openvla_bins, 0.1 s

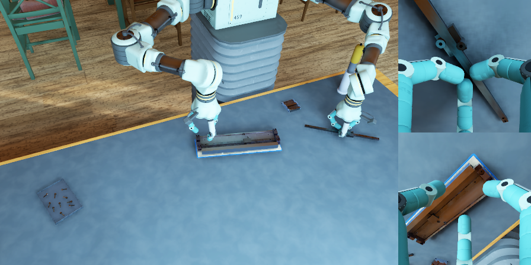R 23 -8 1161, 1 68 73, -36 -68 64, 50, tips 0 -34 147, 28 16 147, -28 16 147. L 551 -7 1340, 0 68 74, -29 71 -65, 8, tips 0 15 128, 9 -5 126, -9 -5 126. Base. Camera 986, 0 -68 -73

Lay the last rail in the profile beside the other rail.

128 128 128 128 128 128 91 128 128 128 128 128 128 128 128 128 128 129 129 128 128 128 53 128 128 128 128 128 128 128 128 128 128 128 128
